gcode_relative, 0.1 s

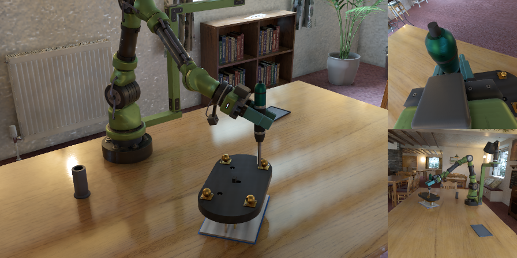R 492 168 243, 75 51 -42, 58 -81 5, 35. Camera 1268 -612 718, -74 52 -42, 58 81 -2

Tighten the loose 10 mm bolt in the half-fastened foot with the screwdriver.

G91 G1 X-0.4 Y-0.1 Z-1.2 A0.0 B0.0 C0.0 S0.0
